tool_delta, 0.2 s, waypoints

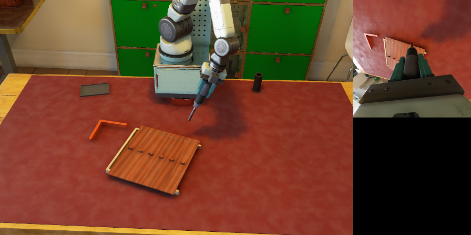R 104 890 1224, -35 94 -2, 94 35 0, 34. Camera 1129, 0 64 77, 100 1 0

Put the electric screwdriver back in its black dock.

R530538476495494485467
